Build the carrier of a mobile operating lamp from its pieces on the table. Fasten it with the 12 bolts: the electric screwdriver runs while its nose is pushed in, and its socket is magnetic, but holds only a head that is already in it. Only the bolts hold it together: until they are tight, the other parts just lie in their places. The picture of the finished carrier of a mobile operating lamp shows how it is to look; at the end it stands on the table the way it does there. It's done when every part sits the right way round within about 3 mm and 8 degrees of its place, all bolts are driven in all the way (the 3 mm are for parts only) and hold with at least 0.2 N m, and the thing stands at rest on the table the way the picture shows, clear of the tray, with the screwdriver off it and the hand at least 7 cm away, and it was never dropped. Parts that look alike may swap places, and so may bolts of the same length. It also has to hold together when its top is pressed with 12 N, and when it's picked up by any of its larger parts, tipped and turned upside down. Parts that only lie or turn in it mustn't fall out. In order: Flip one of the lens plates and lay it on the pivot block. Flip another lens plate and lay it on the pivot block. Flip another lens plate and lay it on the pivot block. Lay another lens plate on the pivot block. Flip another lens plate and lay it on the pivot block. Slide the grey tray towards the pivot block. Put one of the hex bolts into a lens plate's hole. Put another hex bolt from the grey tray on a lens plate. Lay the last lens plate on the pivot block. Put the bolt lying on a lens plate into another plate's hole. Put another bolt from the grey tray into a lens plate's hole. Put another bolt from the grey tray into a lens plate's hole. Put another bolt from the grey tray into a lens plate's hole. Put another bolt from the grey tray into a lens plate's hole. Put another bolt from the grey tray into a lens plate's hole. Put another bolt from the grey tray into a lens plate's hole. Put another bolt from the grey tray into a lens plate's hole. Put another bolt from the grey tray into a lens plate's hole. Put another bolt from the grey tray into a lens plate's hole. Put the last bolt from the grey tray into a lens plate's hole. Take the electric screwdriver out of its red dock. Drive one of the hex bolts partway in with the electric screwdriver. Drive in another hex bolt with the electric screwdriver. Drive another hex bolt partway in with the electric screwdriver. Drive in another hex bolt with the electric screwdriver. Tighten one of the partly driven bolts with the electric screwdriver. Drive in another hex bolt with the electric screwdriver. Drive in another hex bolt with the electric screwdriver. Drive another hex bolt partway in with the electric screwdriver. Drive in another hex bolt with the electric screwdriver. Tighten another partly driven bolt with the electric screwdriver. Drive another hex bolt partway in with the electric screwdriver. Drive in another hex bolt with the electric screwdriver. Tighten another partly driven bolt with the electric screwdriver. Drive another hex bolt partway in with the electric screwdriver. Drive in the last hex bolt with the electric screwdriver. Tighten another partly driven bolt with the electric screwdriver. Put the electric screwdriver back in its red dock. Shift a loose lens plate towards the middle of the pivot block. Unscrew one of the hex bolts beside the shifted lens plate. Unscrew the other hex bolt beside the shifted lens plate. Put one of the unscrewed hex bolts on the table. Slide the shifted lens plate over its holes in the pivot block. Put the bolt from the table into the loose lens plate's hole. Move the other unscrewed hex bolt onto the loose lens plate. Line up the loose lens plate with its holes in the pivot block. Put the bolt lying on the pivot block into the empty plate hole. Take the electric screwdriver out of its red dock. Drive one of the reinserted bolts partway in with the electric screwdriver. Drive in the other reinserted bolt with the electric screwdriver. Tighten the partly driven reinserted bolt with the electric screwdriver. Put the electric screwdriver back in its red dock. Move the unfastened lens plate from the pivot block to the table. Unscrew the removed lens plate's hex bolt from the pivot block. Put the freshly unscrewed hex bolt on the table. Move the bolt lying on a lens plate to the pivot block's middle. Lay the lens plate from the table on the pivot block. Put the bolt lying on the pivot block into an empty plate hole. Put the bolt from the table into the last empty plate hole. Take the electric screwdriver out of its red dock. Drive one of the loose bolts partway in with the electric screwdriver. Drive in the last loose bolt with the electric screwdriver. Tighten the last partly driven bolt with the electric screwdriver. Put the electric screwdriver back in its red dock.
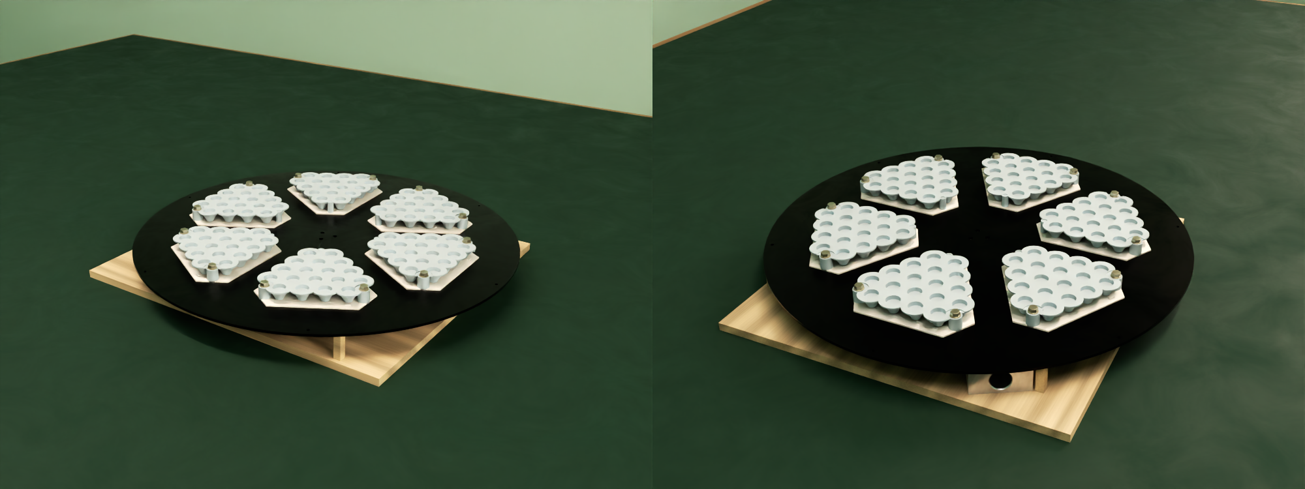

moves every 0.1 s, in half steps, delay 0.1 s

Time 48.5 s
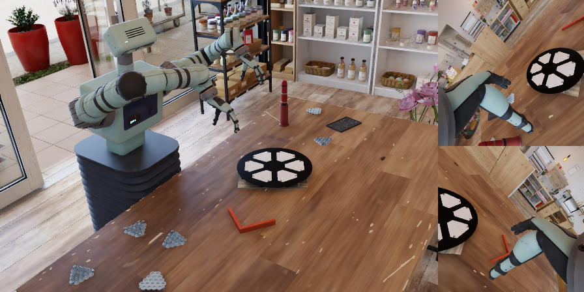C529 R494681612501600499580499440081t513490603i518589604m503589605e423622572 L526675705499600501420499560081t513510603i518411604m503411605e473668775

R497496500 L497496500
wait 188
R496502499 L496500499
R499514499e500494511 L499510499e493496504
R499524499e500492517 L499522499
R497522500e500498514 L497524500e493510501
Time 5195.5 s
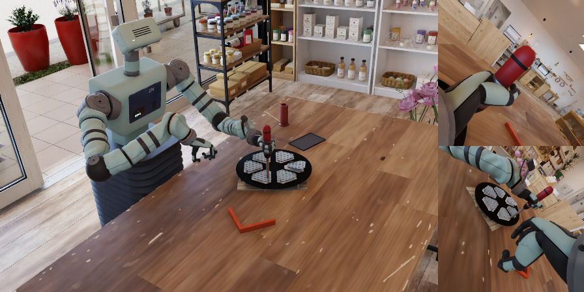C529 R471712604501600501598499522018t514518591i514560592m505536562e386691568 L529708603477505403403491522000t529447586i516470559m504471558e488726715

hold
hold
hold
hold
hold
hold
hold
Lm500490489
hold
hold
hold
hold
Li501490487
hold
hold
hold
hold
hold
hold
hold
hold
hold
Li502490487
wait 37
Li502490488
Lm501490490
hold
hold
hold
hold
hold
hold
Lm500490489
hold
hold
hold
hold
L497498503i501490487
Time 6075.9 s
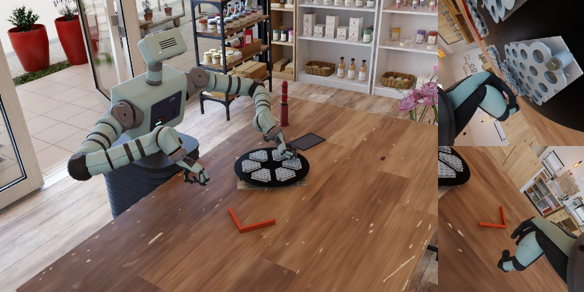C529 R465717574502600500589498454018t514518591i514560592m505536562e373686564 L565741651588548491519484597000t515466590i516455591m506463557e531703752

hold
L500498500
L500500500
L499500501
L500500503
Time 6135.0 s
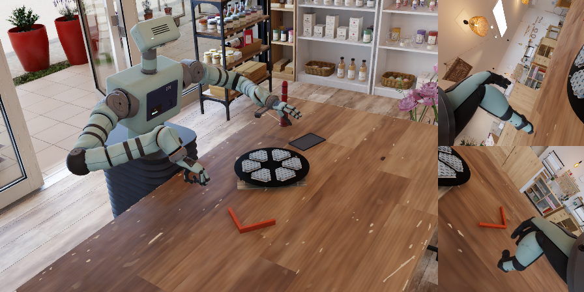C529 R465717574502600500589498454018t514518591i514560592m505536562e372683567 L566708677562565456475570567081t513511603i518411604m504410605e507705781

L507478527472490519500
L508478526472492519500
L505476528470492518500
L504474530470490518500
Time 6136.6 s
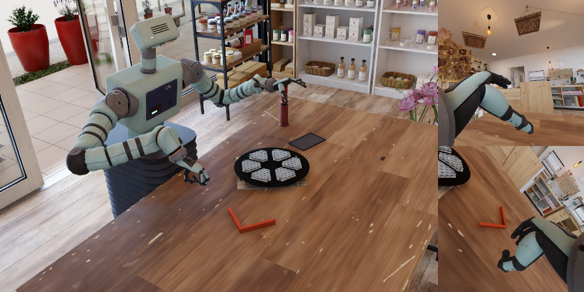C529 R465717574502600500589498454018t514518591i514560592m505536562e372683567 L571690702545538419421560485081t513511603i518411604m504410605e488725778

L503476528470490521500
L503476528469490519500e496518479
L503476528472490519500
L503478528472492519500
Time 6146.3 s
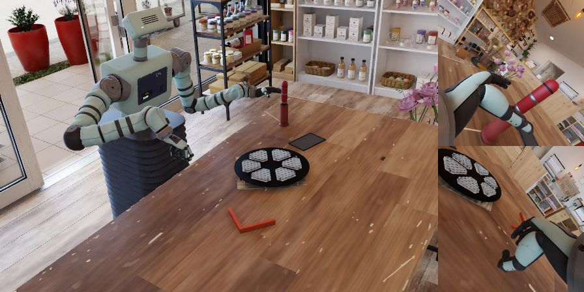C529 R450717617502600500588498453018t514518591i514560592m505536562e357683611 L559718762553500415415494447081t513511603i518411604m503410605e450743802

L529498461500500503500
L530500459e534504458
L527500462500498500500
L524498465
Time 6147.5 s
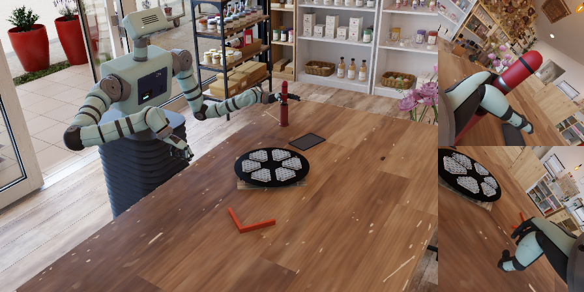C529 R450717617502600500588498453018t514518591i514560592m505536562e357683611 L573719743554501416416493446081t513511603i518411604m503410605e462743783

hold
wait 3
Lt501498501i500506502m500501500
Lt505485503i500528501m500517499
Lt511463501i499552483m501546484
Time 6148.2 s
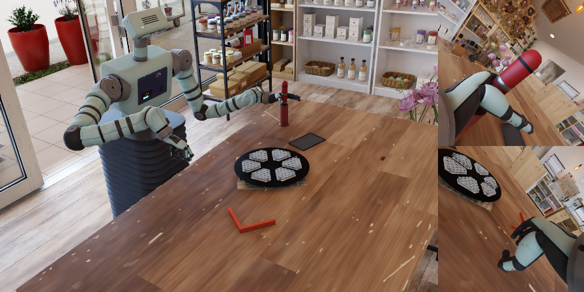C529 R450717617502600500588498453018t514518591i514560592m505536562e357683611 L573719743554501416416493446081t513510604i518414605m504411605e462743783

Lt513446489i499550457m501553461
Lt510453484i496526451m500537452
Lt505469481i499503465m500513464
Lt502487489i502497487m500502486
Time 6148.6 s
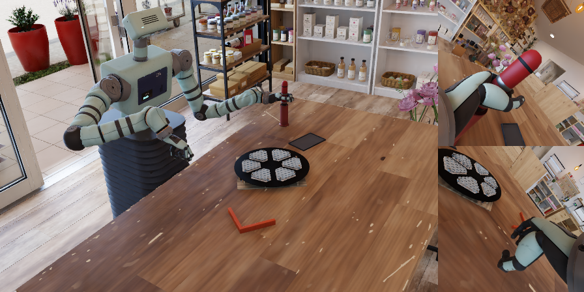C529 R450717617502600500588498453018t514518591i514560592m505536562e357683611 L573719743554501416416493446000t527457596i516468564m504466566e462743783

Lt501492491i501497491m500500492
Lt501495495i501497490m500499491
Lt501495496i501496490m500499490
Lt501496497i501495489m500499489
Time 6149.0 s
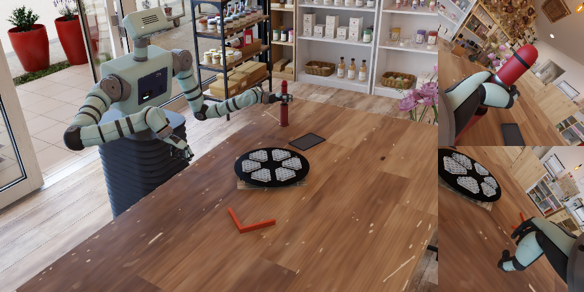C529 R450717617502600500588498453018t514518591i514560592m505536562e357683611 L573719743554501416416493447000t529449587i517469562m504468563e463743783

L497492500t500495497i501494488m500498488
L496488501t500495497m500497488
L496476501t500495497i501493488m500497487
L496460501t499494497i501492487m500496487e516494504
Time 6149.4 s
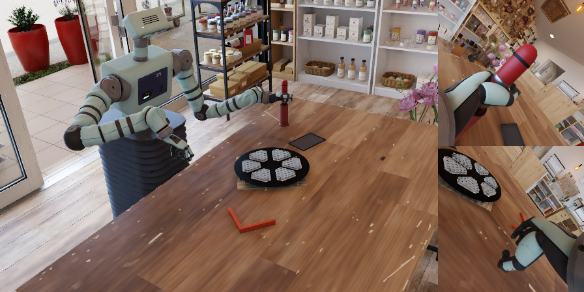C529 R450717617502600500588498453018t514518591i514560592m505536562e357683611 L573718743553501415416493447000t529447586i517469562m505469562e463743783

L497448500t499494497m500495487e527490513
L500438500501500501500m500494486
L501434501
L501430501t499494496m500493485
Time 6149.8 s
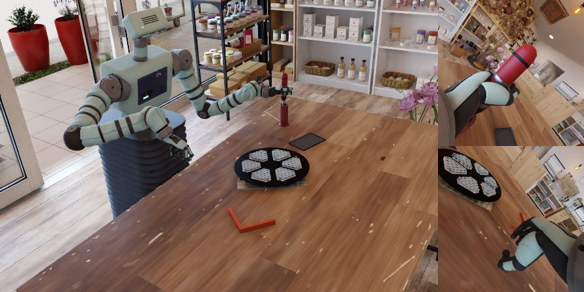C529 R450717617502600500588498453018t514518591i514560592m505536562e357683611 L573706742553501415416493447000t529446586i517469561m505469561e469741784

L499426501i501493487
L496426504
L492432497500502500500i500493486m500493485e537484498
L482444484501508501500
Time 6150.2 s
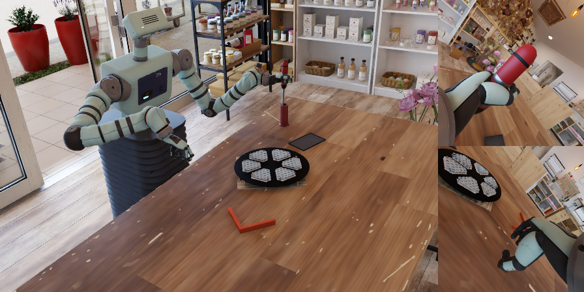C529 R450717617502600500588498453018t514518591i514560592m505536562e357683611 L573691743553501415416493447000t529446586i517469561m505470560e477738782

L465462467501516501500m500493485
L447480449500524500500i501493486m500493485
L437492436500528500500t498494496
L434496430500532500500m500493485
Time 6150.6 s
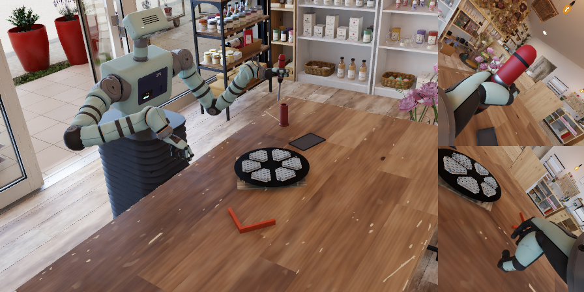C529 R450717617502600500588498453018t514518591i514560592m505536562e357683611 L564685733541501409409493459000t529445585i516469560m505470560e478738782

L436496426501534499500i501493485
L436496426501534499500
L434494427501534501500m500493485
L433494429501534501500
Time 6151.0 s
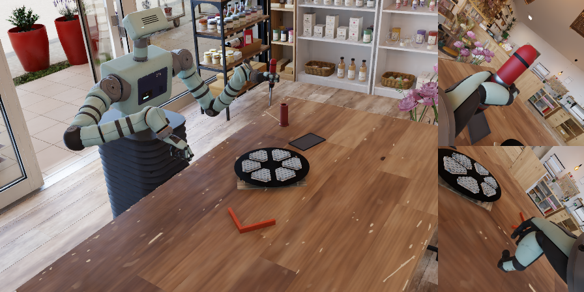C529 R450717617502600500588498453018t514518591i514560592m505536562e357683611 L550685716518501402402493482000t529445585i516470560m505471559e477738781

L433494429500534500500
L437496427500534500500
L437494427500534500500
L436494429500534500500
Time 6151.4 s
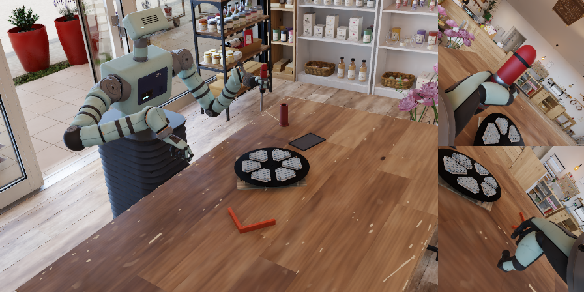C529 R450717617502600500588498453018t514518591i514560592m505536562e357683611 L535684699494501400400493506000t529445585i516470560m505471559e479737777

L436494429500534500500
L437496427501534501500
L434498427500534500500i501493485
L433500429500532500500
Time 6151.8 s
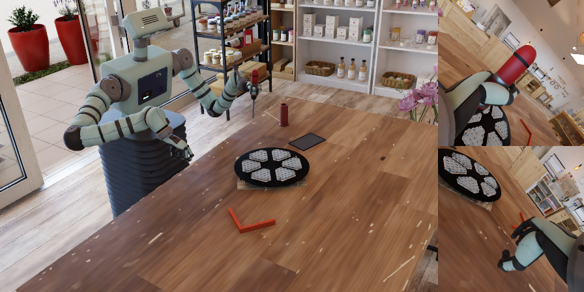C529 R450717617502600500588498453018t514518591i514560592m505536562e357683611 L521684682469501405405493531000t529445585i516470560m505471559e482735771

L444500443501526499500i502493484
L462496461501518499500
L480496480
L493496496500504500500
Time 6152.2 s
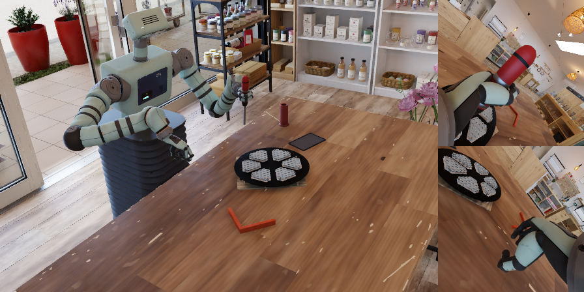C529 R450717617502600500588498453018t514518591i514560592m505536562e357683611 L510684670454501411412493546000t529445585i517470560m505471559e483733767

Lm500492486
L500496503
Li501493484
hold
hold
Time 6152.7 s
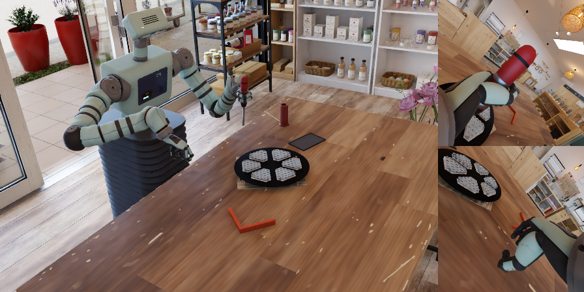C529 R450717617502600500588498453018t514518591i514560592m505536562e357683611 L510684669453501412412493547000t529445585i517470560m505471559e483733767

Lm500492487
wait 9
L500496503501500499500
hold
Lm500491488
L497496503
hold
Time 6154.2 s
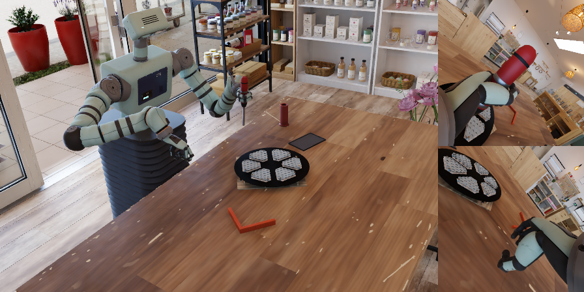C529 R450717617502600500588498453018t514518591i514560592m505536562e357683611 L510684669453501412412493547000t529445585i517470560m505471559e484733767

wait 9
Lm500492487
hold
hold
hold
hold
hold
Lt497493496i502493483
B502498500
B509490500
B520480500
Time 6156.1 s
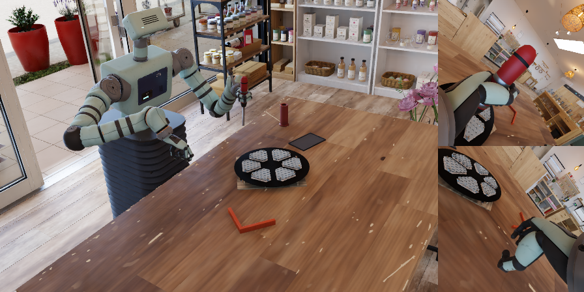C529 R450717616502600499588498453018t514518591i514560592m505536562e357683608 L510684669453501412412493547000t529445586i517470560m505471559e484733764

Lt498493495 B529471499
Li501493483 B535464499
B538462499
B536464499
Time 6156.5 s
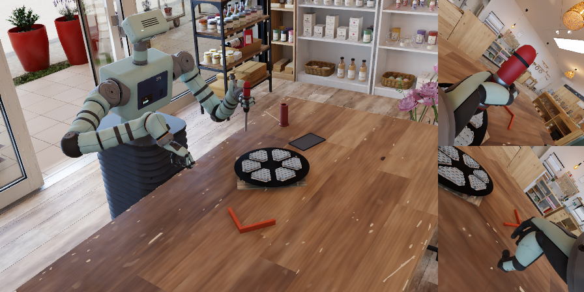C529 R453718596502600500588499453018t514518591i514560592m505536562e360683587 L512684649452501412412493547000t529445586i517470560m505471559e487733743

B530469499
B522477500
B512488500
hold
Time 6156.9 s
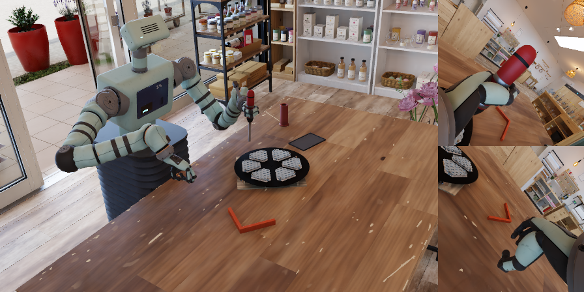C529 R454718579502600500588498453018t514518591i514560592m505536562e361683573 L514684631452502412412493547000t529445586i516470560m505471559e488733729

hold
hold
hold
hold
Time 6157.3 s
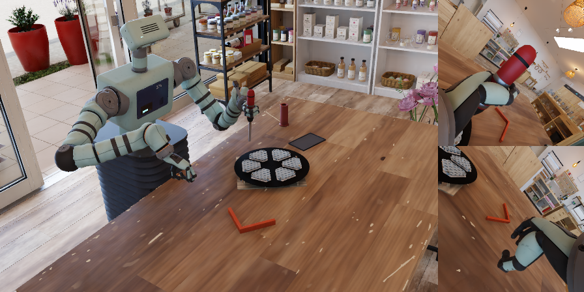C529 R454717580502600499588498453018t514518591i514560592m505536562e361683573 L514684633452501412412493548000t529445586i516470560m505471559e488733729

hold
Lt499493495
hold
hold
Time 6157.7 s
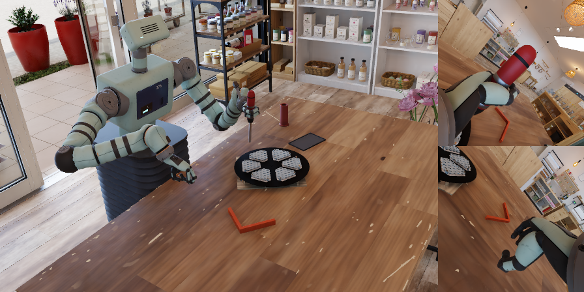C529 R454717579502600500588498453018t514518591i514560592m505536562e361683573 L514684631452501412412493548000t529445585i516470560m505471559e488733729

hold
hold
Li502493484
hold
hold
Lt498494496
hold
hold
hold
hold
Li501493484
Lt499494496
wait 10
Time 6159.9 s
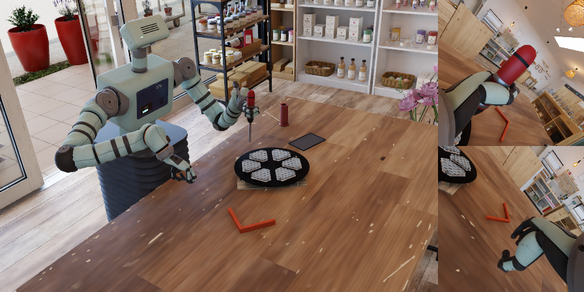C529 R454717579502600500588498453018t514518591i514560592m505536562e361683573 L514684632452501412412493548000t530445585i517470560m505471559e488733729

Lt498495497
hold
hold
hold
hold
hold
Lt499495497
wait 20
Lt499494497
hold
hold
Lt498494496
hold
hold
hold
hold
hold
hold
hold
hold
hold
hold
hold
hold
Li501493485
hold
hold
hold
hold
hold
hold
hold
hold
hold
hold
hold
hold
Li502493485
Lt498495496
hold
hold
hold
hold
Lt499495497
hold
Li501493485
hold
hold
hold
hold
hold
Lt498495498
hold
hold
hold
hold
hold
hold
hold
Lt499495496
hold
hold
hold
hold
hold
hold
Lt498495497
hold
hold
hold
hold
hold
hold
hold
hold
hold
hold
hold
hold
hold
hold
Lt499496498
R500496503 L500496503
R508494514500494500500 L511502506
R521494530500486500500 L528510509499504499500
R535492550500476500500 L549522513497506497500
R547488566500466500500 L565530518497508497500
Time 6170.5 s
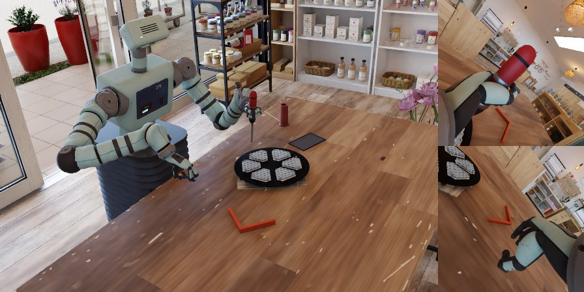C529 R457717583502600500592498460018t514518591i514560592m505536562e366685573 L518686632450501413413494549000t530445586i517470560m505471559e491732733

R556488574500464500500 L572534519497508497500
R559488577500464500500 L575534519497508497500t498495497e524484513
R556488577501462499500 L573532521497508497500
R553486574501462499500 L573530521497508497500
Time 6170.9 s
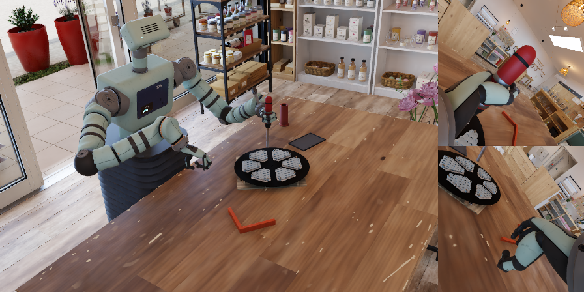C529 R469715599501600500599499487018t514518591i514560592m505536562e382689573 L534695636445499417417497555000t530445586i517470560m505471559e496728737

R554488573501464499500 L572528522497508497500
R553490571500466497500 L569524522496506496500
R542490557499472499500e561514522 L562524520497506497500
R528492540500480500500 L556524518497506497500
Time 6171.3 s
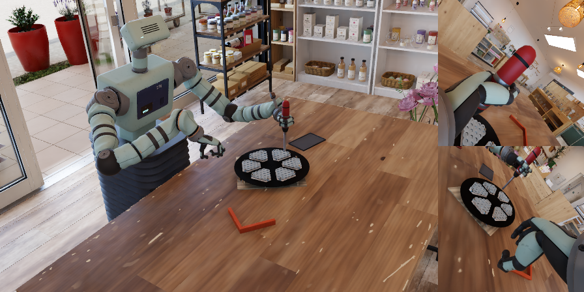C529 R481713615501600500599499514018t514518591i514560592m505536562e398691577 L551702641440498420420500560000t530445586i516470560m505471559e501723733

R513494521501488499500 L537518512
L514510503501502499500
hold
L497496500
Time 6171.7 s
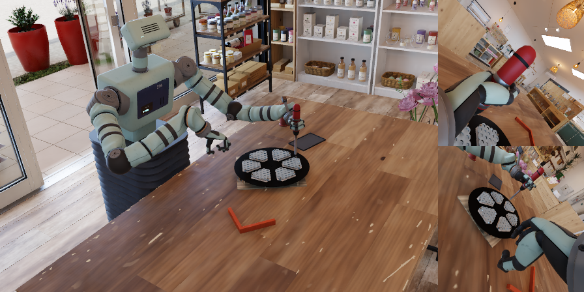C529 R484713618501600501598498521018t514518591i514560592m505536562e401692578 L558706643437497422422502563000t530445586i516470560m505471559e503720730

hold
hold
Lm500491488
hold
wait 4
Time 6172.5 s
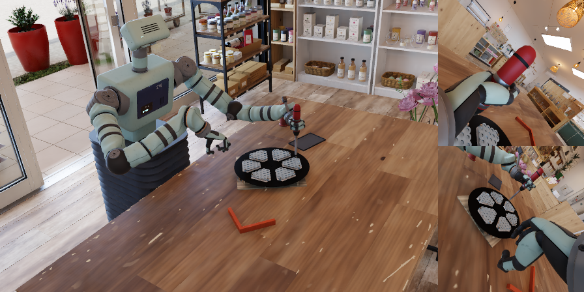C529 R484713618502600501598498521018t514518591i514560592m505536562e400692578 L558706643437497422422501563000t530445585i516470560m505471559e503720730

hold
Lt499495496
hold
hold
hold
hold
hold
Lt498496498
hold
Lm500491489
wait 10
Lt499496498
hold
hold
hold
hold
hold
Lm500492488
hold
hold
Li502492486
hold
hold
hold
hold
hold
hold
Lt498496497
hold
hold
hold
hold
hold
hold
hold
Lt498496498
Li501493485
Lm501491488
hold
hold
hold
hold
hold
hold
Lm500492488
hold
Lt499496498
hold
hold
Lm499492488
hold
hold
hold
hold
hold
hold
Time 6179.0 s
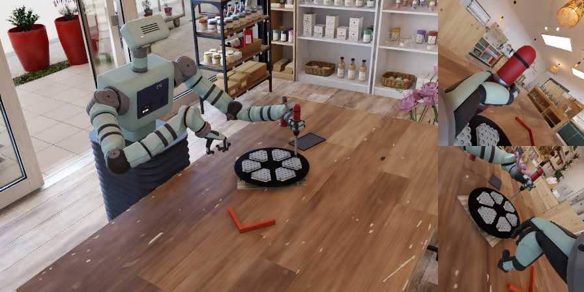C529 R484713618502600501598498521018t514518591i514560592m505536562e400692578 L558706643437497422422501563000t530445586i516470560m505471559e503720730

Lm501492488
hold
hold
Lt498495497
hold
hold
hold
hold
hold
hold
hold
hold
Lm500492488
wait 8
Lm499491488
hold
hold
hold
hold
Lm500492488
hold
Lm501492488
L499498501
L499500501
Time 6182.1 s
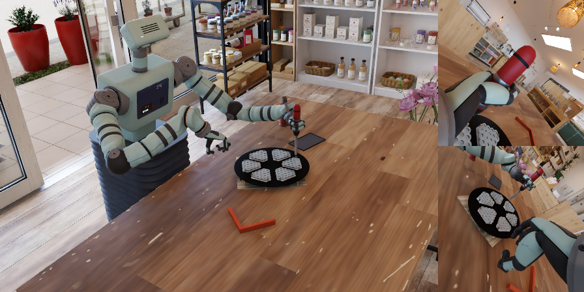C529 R484713618502600501598498521018t514518591i514560592m505536562e400692578 L558706643437497422422501563000t530445586i516470560m505471559e503720730

L499502501t499496496
L500504500
L500502500
L497500500
